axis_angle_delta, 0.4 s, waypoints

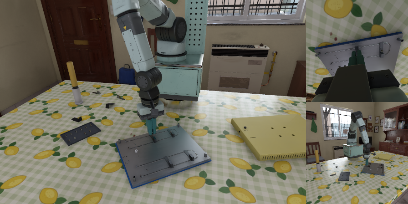R 366 -42 805, 0 0 -100, -60 80 0, 5. Camera 1001 154 1282, -85 -25 -46, -26 96 -4

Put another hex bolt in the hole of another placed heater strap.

position: 0.0 0.0 -0.8; gripper: 0.0
